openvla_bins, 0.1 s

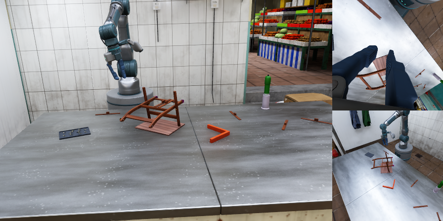R -241 -190 1489, 25 89 38, 86 -38 33, 26. Base. Camera 534, -3 -95 -32

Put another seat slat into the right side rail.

115 135 139 127 136 131 75 128 128 128
